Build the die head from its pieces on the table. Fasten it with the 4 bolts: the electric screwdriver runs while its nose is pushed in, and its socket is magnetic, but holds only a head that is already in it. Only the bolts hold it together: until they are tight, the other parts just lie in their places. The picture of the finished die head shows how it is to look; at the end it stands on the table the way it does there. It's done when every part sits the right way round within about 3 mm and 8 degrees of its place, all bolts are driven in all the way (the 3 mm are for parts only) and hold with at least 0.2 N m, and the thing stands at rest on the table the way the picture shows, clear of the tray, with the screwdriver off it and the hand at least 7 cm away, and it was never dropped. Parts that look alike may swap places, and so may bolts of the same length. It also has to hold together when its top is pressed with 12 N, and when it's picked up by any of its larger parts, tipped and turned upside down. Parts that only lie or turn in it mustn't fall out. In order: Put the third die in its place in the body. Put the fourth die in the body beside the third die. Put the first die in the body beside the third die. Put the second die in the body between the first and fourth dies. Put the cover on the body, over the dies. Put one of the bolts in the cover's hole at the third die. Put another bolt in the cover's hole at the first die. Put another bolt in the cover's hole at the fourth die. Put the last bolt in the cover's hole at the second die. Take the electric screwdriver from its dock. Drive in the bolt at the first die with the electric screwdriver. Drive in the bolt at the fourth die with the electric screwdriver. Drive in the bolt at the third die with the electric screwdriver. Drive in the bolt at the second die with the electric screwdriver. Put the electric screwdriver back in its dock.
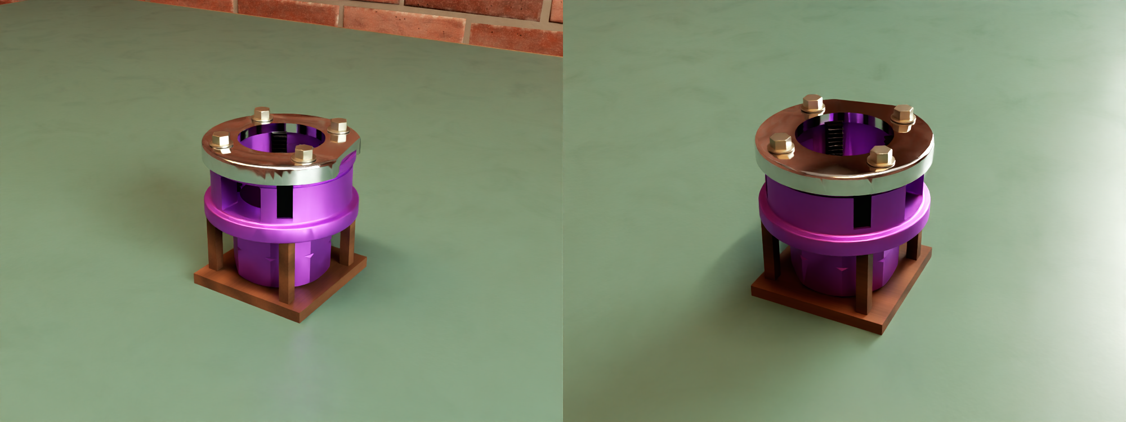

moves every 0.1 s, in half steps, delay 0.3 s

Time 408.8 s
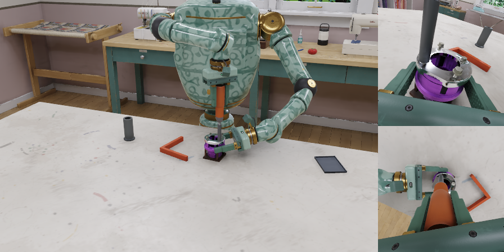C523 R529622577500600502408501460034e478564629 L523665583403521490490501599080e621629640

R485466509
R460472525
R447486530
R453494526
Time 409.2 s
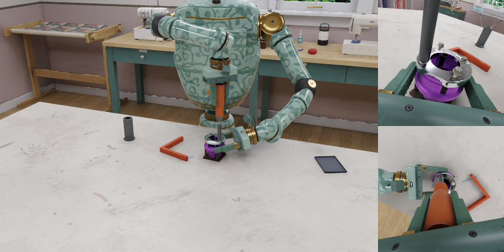C523 R529620577501600502408501460034e478561629 L523665583403521490490501599080e621629640

R472496516
R488496508
hold
R499498502
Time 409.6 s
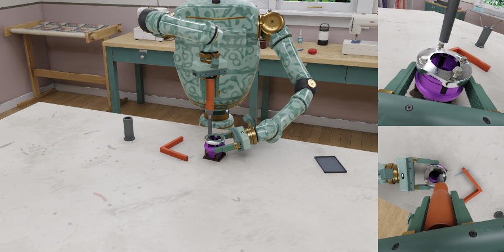C523 R520617582501600501408501460034e465557630 L523665583403521490490501599080e621629640

hold
hold
hold
hold
hold
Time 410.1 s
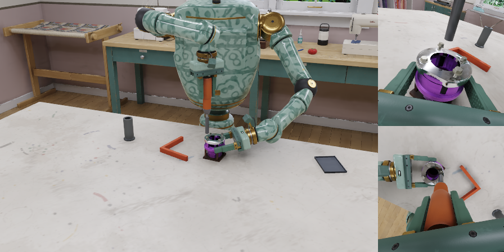C523 R518617583501600502408501460034e463556630 L523665583403521490490501599080e621629640

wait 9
R497500503
R491506505
R489508506
R495508502
R502506496
R505500493
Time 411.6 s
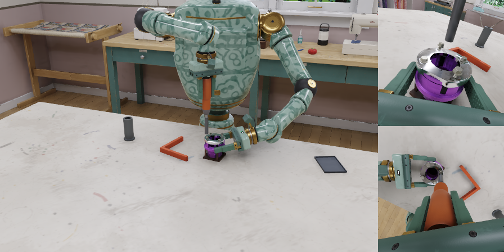C523 R517618583501600502408501460034e461557631 L523665583403521490490501599080e621629640

R506494496
R503486499
R501484503
R505486504
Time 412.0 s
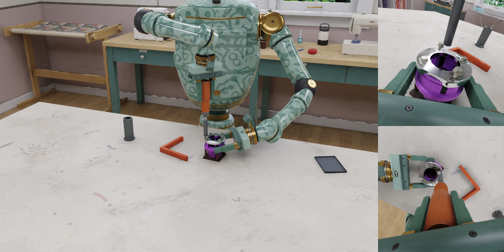C523 R517619582501600502408501460034e462558630 L523665583403521490490501599080e621629640

R505490504
R503494503
hold
hold
